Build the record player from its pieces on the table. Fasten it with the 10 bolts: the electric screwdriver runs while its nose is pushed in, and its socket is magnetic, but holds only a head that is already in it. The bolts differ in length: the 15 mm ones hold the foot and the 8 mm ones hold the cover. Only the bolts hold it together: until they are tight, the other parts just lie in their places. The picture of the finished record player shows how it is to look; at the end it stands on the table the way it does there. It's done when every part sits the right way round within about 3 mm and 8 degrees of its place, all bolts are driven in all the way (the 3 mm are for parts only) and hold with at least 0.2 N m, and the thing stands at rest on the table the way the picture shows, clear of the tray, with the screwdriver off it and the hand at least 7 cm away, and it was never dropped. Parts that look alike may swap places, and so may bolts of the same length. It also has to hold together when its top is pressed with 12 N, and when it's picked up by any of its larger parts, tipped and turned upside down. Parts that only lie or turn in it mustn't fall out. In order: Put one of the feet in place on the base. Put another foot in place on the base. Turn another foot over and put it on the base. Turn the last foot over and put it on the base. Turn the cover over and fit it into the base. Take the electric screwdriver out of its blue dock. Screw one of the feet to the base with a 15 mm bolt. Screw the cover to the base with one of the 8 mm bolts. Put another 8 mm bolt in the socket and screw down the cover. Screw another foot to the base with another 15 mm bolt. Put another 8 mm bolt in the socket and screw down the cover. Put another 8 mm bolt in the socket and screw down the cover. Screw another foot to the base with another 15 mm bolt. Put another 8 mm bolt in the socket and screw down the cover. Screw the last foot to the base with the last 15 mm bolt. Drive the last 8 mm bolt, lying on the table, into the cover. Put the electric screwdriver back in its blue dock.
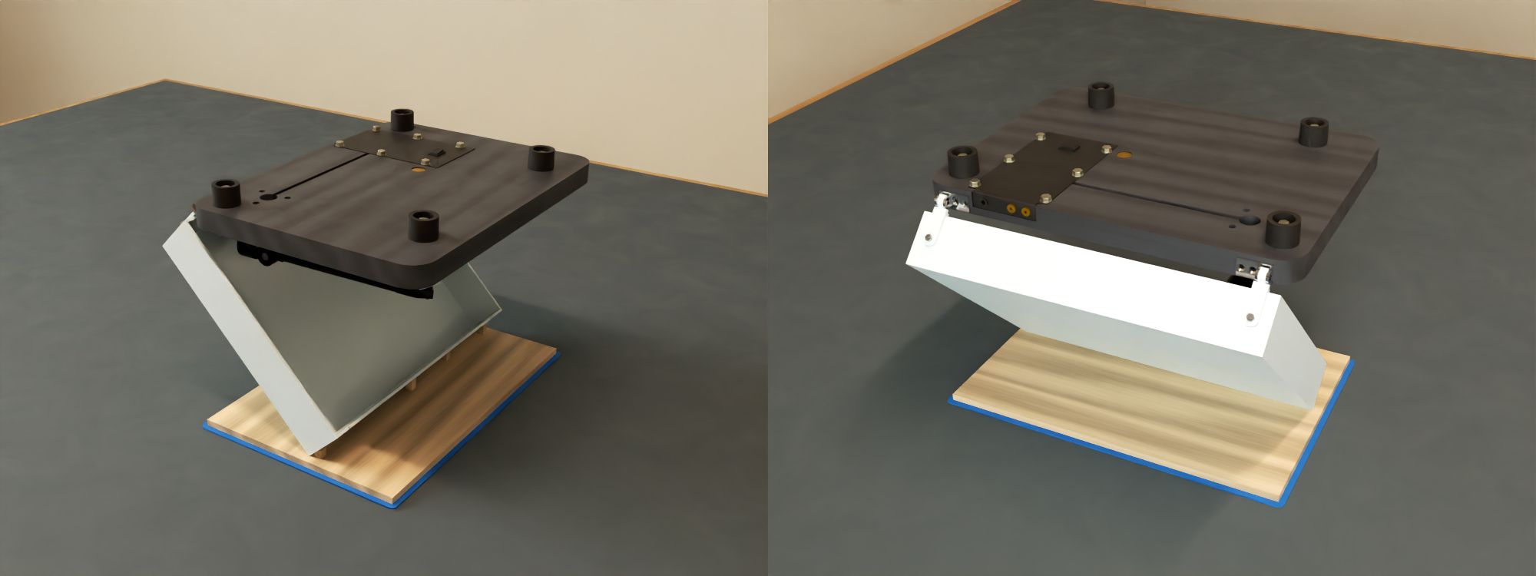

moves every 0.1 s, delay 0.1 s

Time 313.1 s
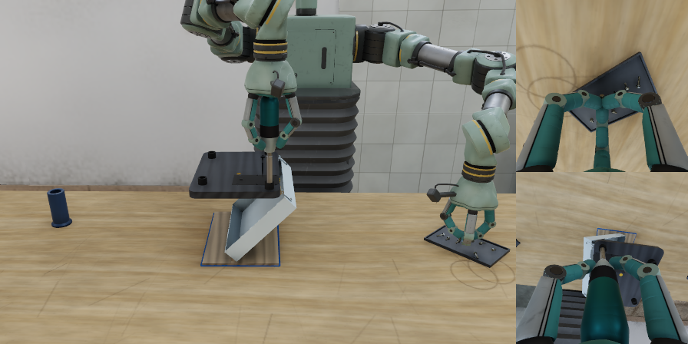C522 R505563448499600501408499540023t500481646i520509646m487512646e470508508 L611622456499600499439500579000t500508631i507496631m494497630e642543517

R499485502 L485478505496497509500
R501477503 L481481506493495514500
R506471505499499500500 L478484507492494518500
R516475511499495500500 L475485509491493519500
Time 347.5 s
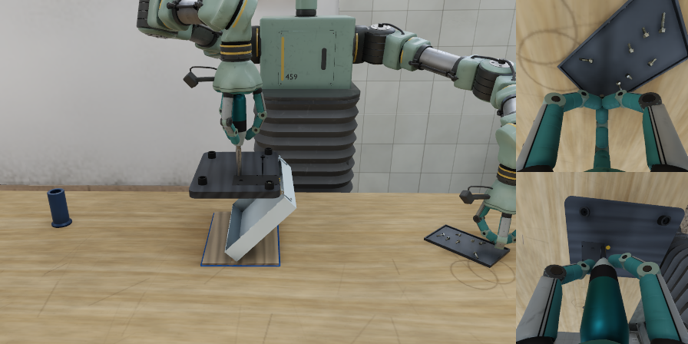C522 R490565463502600500544499590024t500481646i523506646m490514645e443509516 L628625454500600499446500584000t500509631i507496631m493496630e645549521

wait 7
R498512501t500522488i470487482m523482481
Rt500510496i486495494m510491494
Rt500499500i500500501m499500500
Rt500498500i501501500m498501500
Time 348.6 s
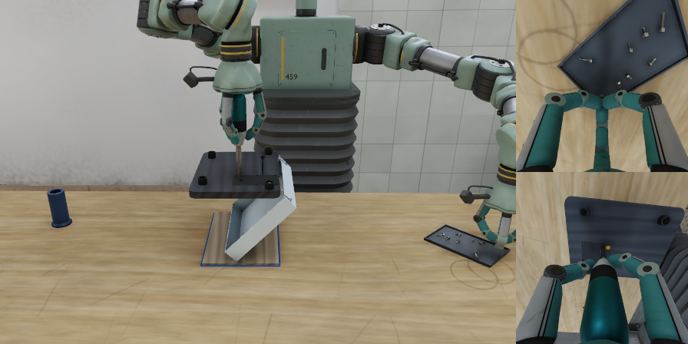C522 R490565463502600500544499590025t500480646i523506646m490514646e443509516 L628625454500600499446500584000t500509631i507496631m493496630e645549521

Rt500497500i502501500m498501500
Rt500497499i503502499m497501499
R497512502501500501500t500491500i506507500m487504500
Ri505508500m487502500
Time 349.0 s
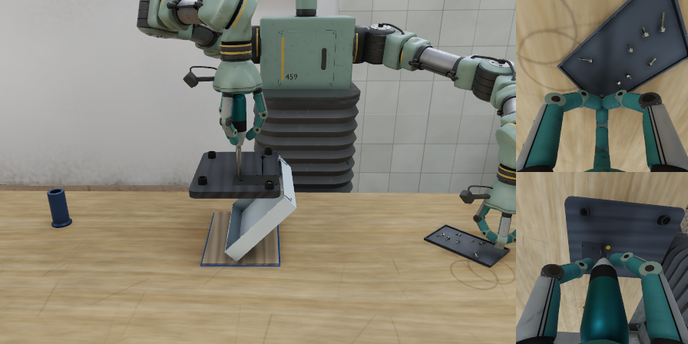C522 R490565463502600500544499590032t500477646i526508646m487516646e443509516 L628625454500600499446500584000t500509631i507496631m493496630e645549521

R497513502i501506500m489500501
Ri498503500
Rt500502500i497501500m500497501
Rt500504500i495499500m503497500
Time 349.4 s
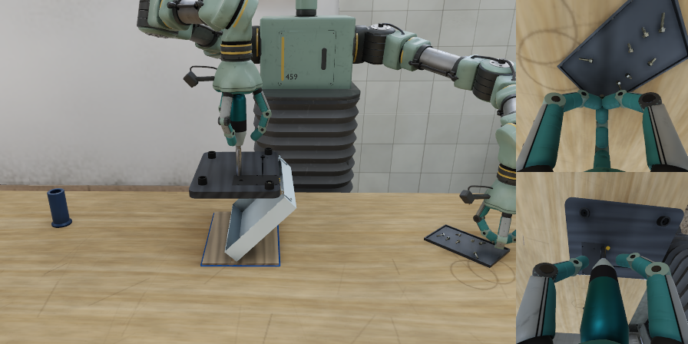C522 R490565463501600500544500590046t500469646i528515646m474516646e443509516 L628625454500600499446500584000t500509631i507496631m493496630e645549521

Rt500504500i496498500m504497500
Rt500504500i496498500m504497500
Rt500504500i496498500m504497500
Rt500504500i496498500m504497500
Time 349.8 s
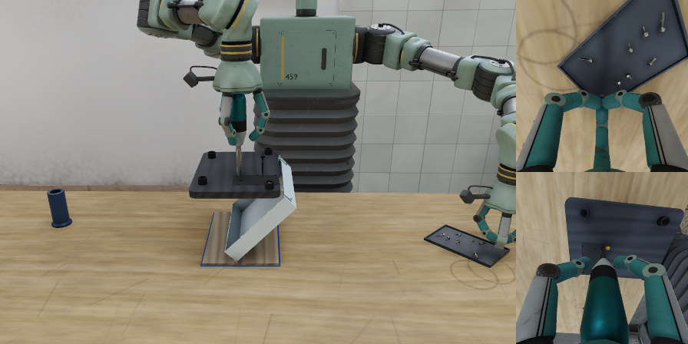C522 R490565463501600500544500590035t500475646i523513646m479512647e443509516 L628625454500600499446500584000t500509631i507496631m493496630e645549521

Rt500504500i496498500m504497500
Rt500504500i496498500m504497500
Rt500504500i501500500m504498500
Rt500499500i501500500m505498500
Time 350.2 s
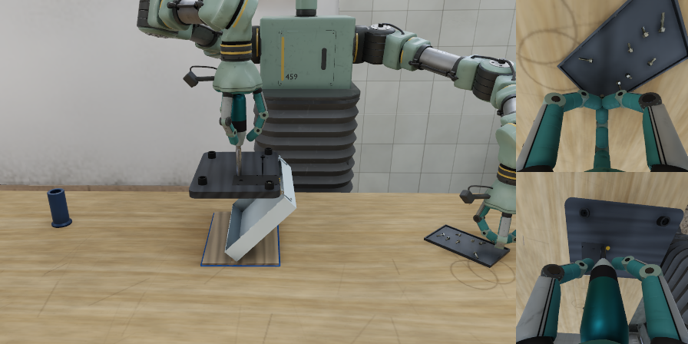C522 R490565463501600500544500590027t500479647i521512647m483509647e443509516 L628625454500600499446500584000t500509631i507496631m493496630e645549521

Rt500499500m505498500
Rt500509496i488493495m510494494
Rt500520491i475486487m522487485
R497512501t500527484i466480476m531482474
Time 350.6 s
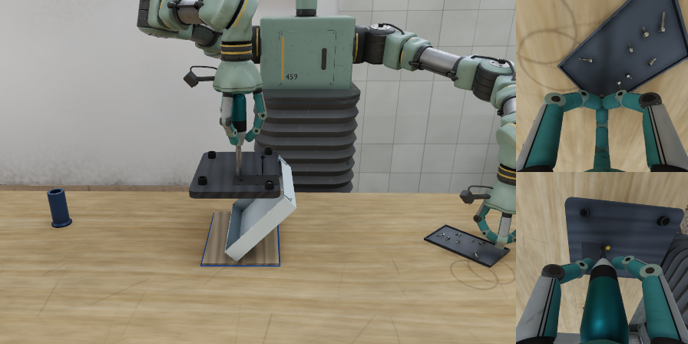C522 R490565463501600500544499590024t500480646i520512646m485508646e443509516 L628625454500600499446500584000t500509631i507496631m493496630e645549521

Rt500526485
hold
hold
hold
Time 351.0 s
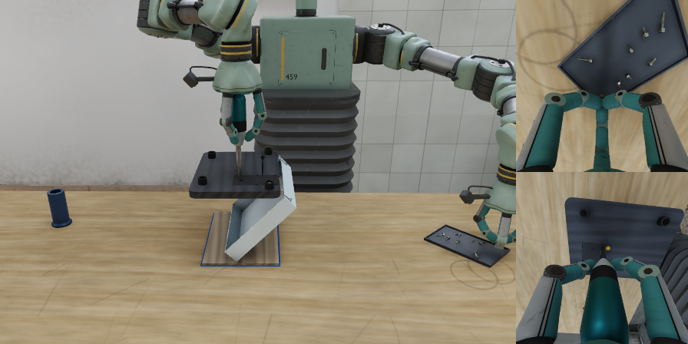C522 R490565463501600500544499590023t500481646i519512646m486508646e443509516 L628625454500600499446500584000t500509631i507496631m493496630e645549521

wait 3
R498510502 L498496500
R498505502 L497488501
R498499502 L493480501500500501500
R498493501 L488476503498498505500
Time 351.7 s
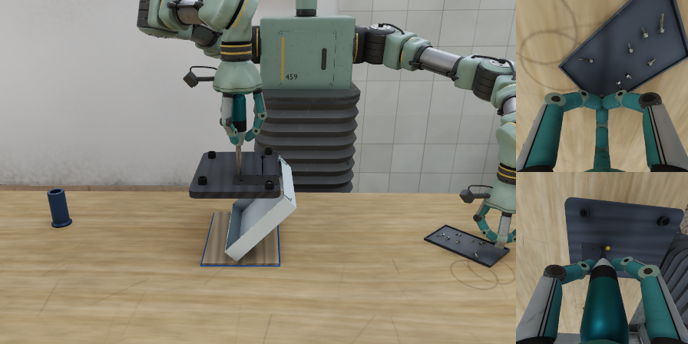C522 R490565463501600500544499590023t500481646i519512646m486508646e443509516 L628623454500600499446500584000t500509631i507496631m493496630e646547521

R499486502 L481477505496497509500
R500477503 L477481507494495514500
R507471503500501500500 L473484508493494517500
R518475504500504500500 L470487509492493519500
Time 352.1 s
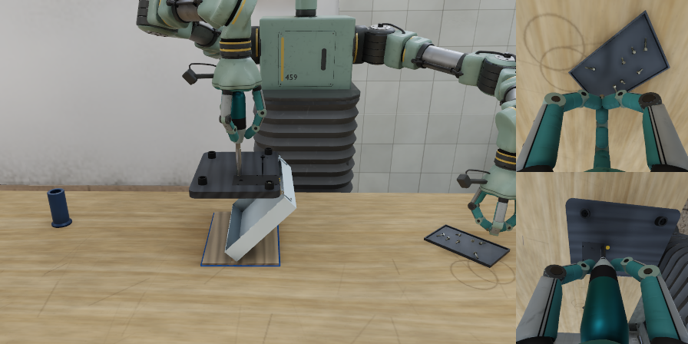C522 R490560463501600501544498590023t500481646i519512646m486508646e444505517 L621617455489599494443498582000t500509631i507496631m493496630e652546526

R530487505500507501500 L467488509492492519500
R537495504500509501500 L465490509492492520500
R540498504499510500500m531483475 L464490508492493520500
R541499504500510499500 L464490509492493520500
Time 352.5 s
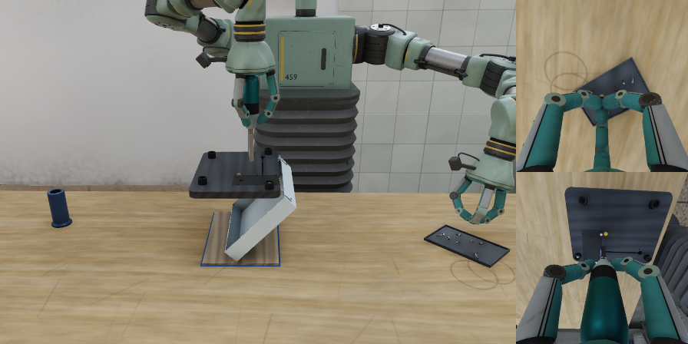C522 R500556464500600501551499586023t500481646i519512646m486508646e452503514 L609613457468593483437492577000t500509631i507496631m493496630e657551533

R541499505499510499500 L464489509491493520500
R541499505500510499500 L464489510491492520500
R541500505499510500500 L463489509491493520500
R542501504500510500500 L463490509492493520500
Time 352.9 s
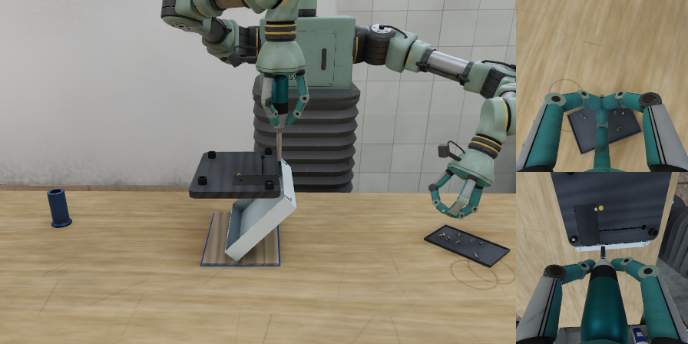C522 R515556465501600501561499579023t500481646i519512646m486508646e462504511 L597609459449581470433484573000t500509631i507496631m493496630e661557540

R542501504499510500500 L463490508491493520500
R542500504499510499500 L463490509491492520500e499527515
R541500505499510499500e536509493 L463490509491492519500
R540500505500510499500 L463490509492493519500
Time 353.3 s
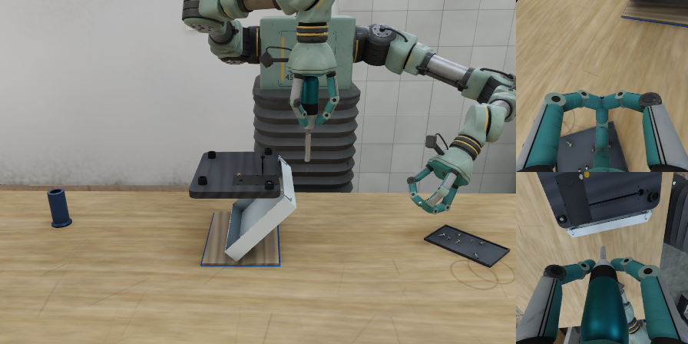C522 R530557465501600500570499571023t500481646i519512646m486508646e474505509 L584605461435563458431476568000t500509631i507496631m493496630e662565545

R538502505500510499500 L462491509492493519500
R534503504500509500500 L462491509491493520500
R530504504499508500500 L461491509491492520500
R525505504499507500500 L461490510491493520500
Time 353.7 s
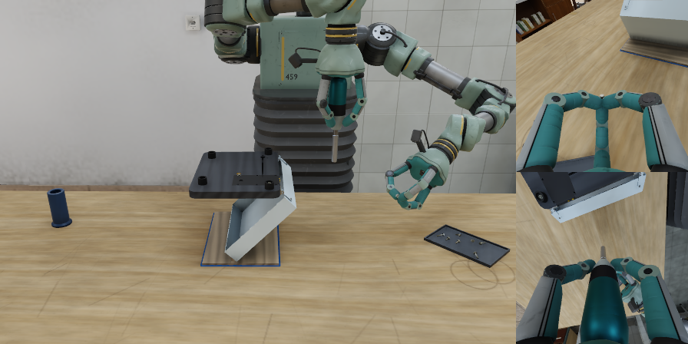C522 R543558466501600500578499563023t500481646i519512646m486508646e486507508 L571602463427543446432466565000t500509631i507496631m493496630e659575549

R521506503499506499500 L461490510491493520500
R515508503 L461490509491493520500
R510511503500503499500 L464491508492493518500
R506512503 L469492507493493516500
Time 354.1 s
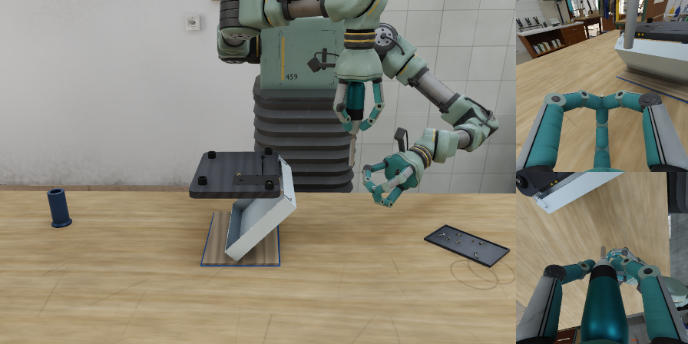C522 R551562467502600499582499558023t500481646i519512646m486508646e491510508 L558598466425519437436457564000t500509631i507496631m493496630e648593555

R504512502 L477494506495495512500
R503511502 L486496504497497507500
R501510502500501500500
hold
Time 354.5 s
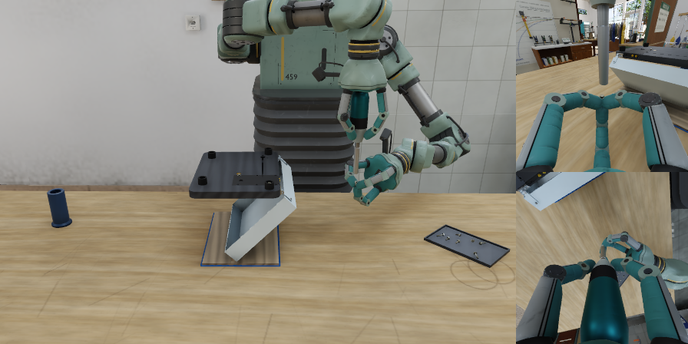C522 R552566467502600499583499556023t500481646i519512646m486508646e492513507 L551597467427506432438452563000t500509631i507496631m493496630e640603560

hold
L499498501t500498499m502501499
Lt500498500
hold
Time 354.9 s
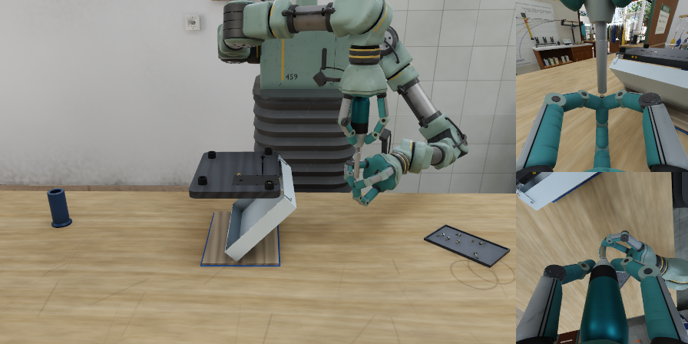C522 R552568467502600499583499556023t500481646i519512646m486508646e492513507 L551597467427506432438452563000t500508631i507496631m493496630e640603560

Li497502499
hold
hold
Lt500498499m503502499
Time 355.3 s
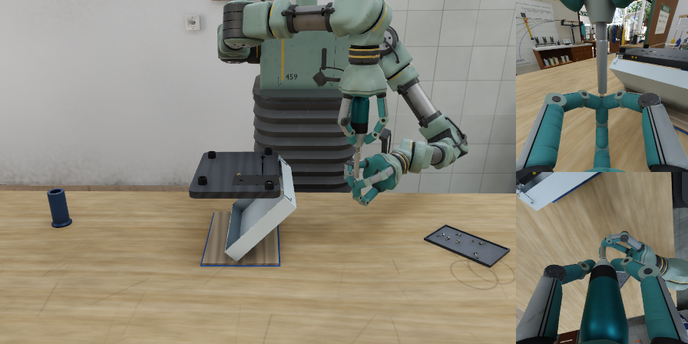C522 R552568467502600499583499556023t500481646i519512646m486508646e492513507 L551596467427506432438452563000t500508632i507496631m493496630e640603560

hold
Li497502498
hold
hold
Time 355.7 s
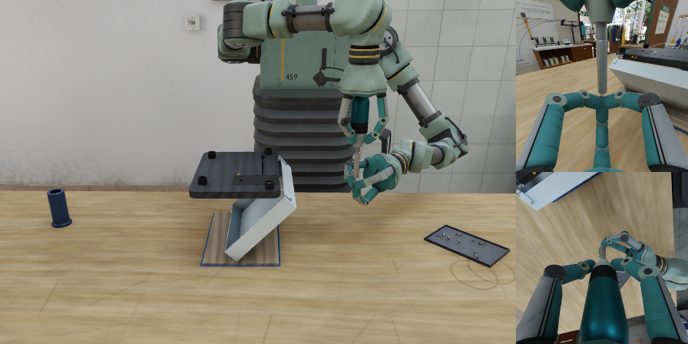C522 R552568467502600499583499556023t500481646i519512646m486508646e492513507 L551596467427506432438452563000t500508632i507496631m494497631e640603560

Ri469480477
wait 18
R499498501500497500500
R499498501500491500500
R499499501500485500500
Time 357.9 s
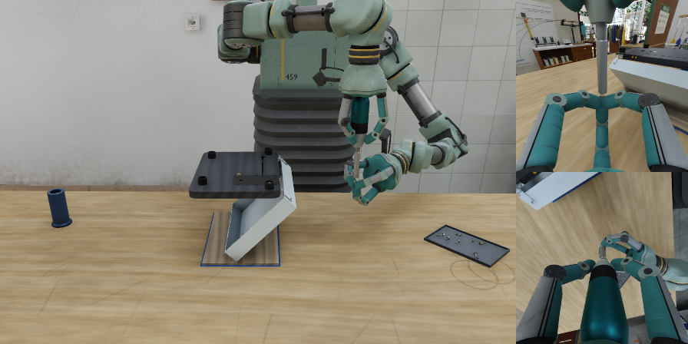C522 R552568467502600500581499559023t500481646i519512646m486508646e492513507 L551596467427506432438452563000t500508632i507496631m494497631e640603560

R499499501500482499500
R499499501499481499500
R498499501499481499500
R498499502500481500500
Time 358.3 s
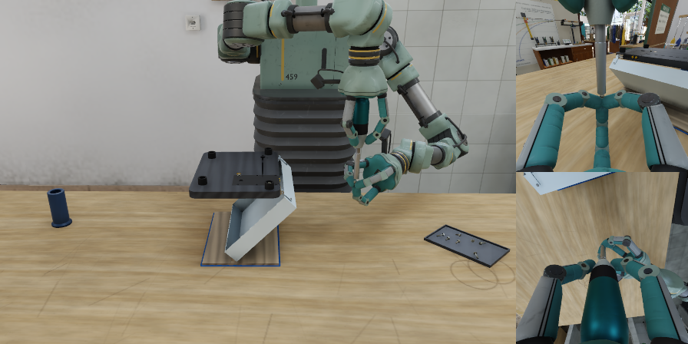C522 R552568467503600500566498575023t500481646i519512646m486508646e491513507 L551596467427506432438452563000t500508632i507496631m494497631e640603560

R499499502500483500500
R499499502500484499500
R499500501500485499500i468479477
R498500501500485499500
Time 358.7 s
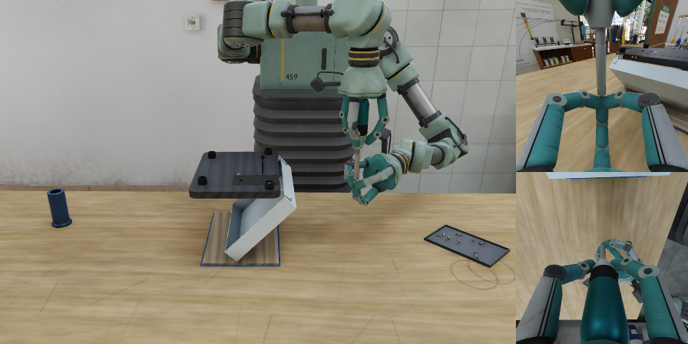C522 R552569467504600500550498587023t500481646i519512646m486508646e491513507 L551596467427506432438452563000t500508632i507496631m494497631e640603560

R498500501500484500500
R499500502500490500500
R499499502500501500500
R499498502500512500500
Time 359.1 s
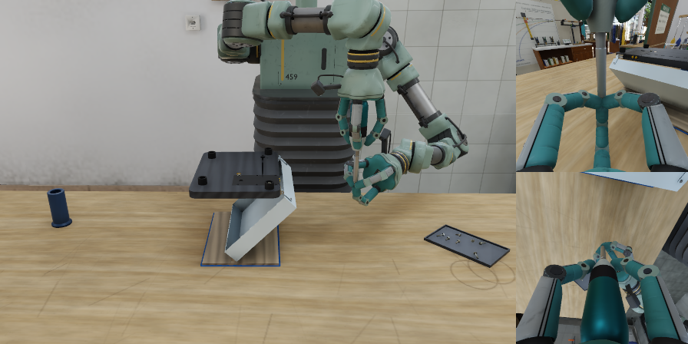C522 R552570467503600501539498592023t500481646i519512646m486508646e491513507 L551596467427506432438452563000t500508632i507496631m494497631e640603560

R499498501499518500500i468480476
R499498501499519500500
R499498501500519500500
R499498502500519501500
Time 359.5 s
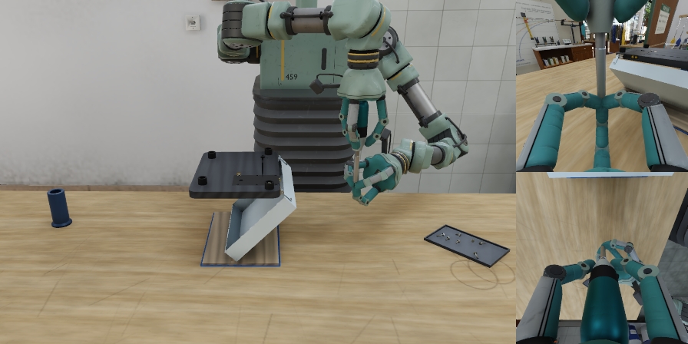C522 R552570467503600500557498582023t500481646i519512646m486508646e491513507 L551597467427506432438452563000t500508632i507496631m494497631e640603560

R499498502500520501500
R499498502500520501500
R499498502500519500500
R499498502500519500500
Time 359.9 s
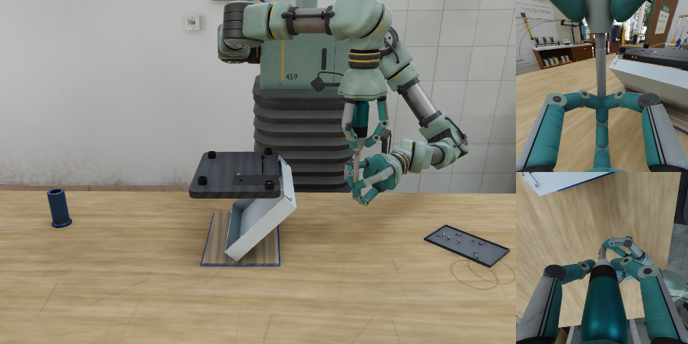C522 R552570467502600499575499566023t500481646i519512646m486508646e492514507 L551596467427506432438452563000t500508632i507496631m494497631e640603560

R499498502500519500500
R499498502500519500500
R499498502500519500500
R499498502500519500500
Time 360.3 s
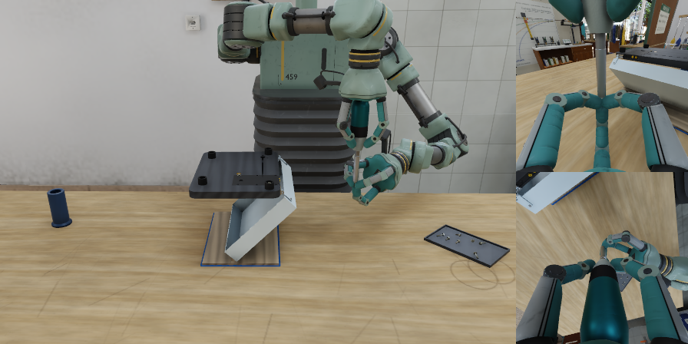C522 R552570467501600499588499547023t500481646i519512646m486508646e492514507 L551597467427506432438452563000t500508632i507496631m494497631e640603560

R498498501501519500500
R498498501501519500500
R498498501501520499500
R499498501501520499500
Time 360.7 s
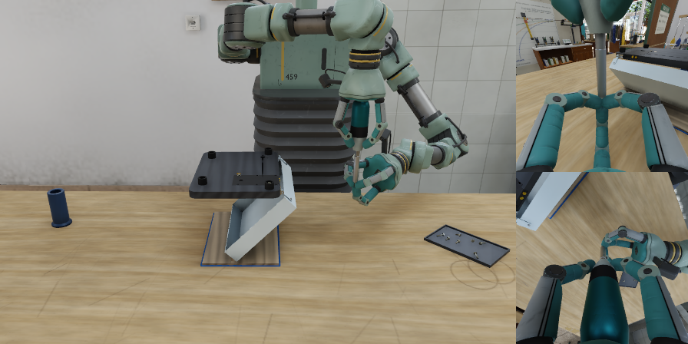C522 R552570467501600499597499526023t500481646i519512646m486508646e492515507 L551597467427506432438452563000t500508632i507496631m494497631e640603560

R498499501501519499500
R498499500502519500500
R498499500502519500500
R498498500502519500500
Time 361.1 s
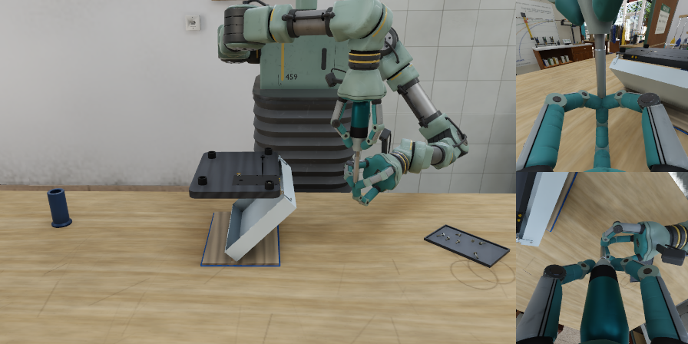C522 R552570466501600501600499502023t500481646i519512646m486508646e493516507 L551596467427506432438452563000t500508632i507496631m494497631e640603560

R498498500502519499500
R497498500502519499500
R497498500502518499500
R497498500502518500500
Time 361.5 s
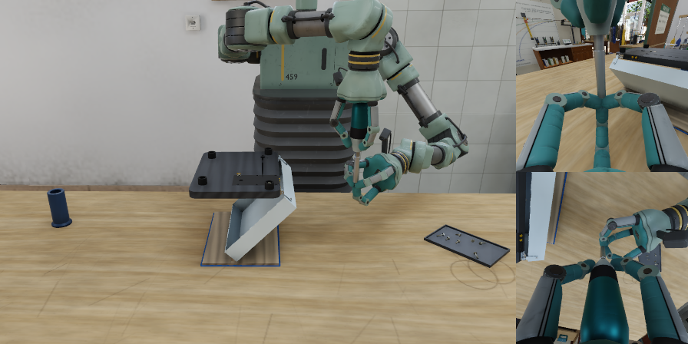C522 R551570465502600503597499477023t500481646i519512646m486508646e493516506 L551596467427506432438452563000t500508632i507496631m494497631e640603560

R497498501502517500500e504507499
R497498501502517500500
R497498501502517500500
R496498500502516499500
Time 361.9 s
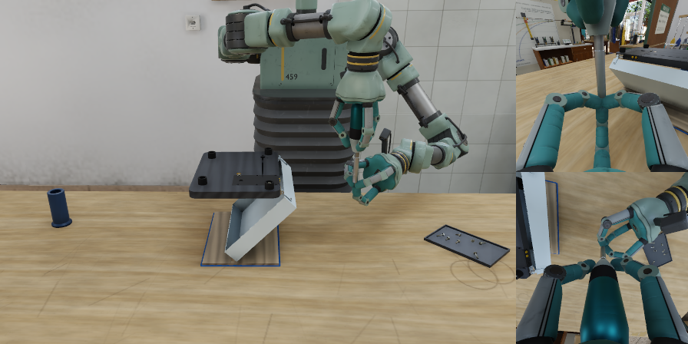C522 R551570465502600505592500460023t500481646i519512646m486508646e493518506 L551596467427506432438452563000t500508632i507496631m494497631e640603560

R496499499503515498500
R495499499504508497500
R496499500503500497500m531483476
R497498501501492497500
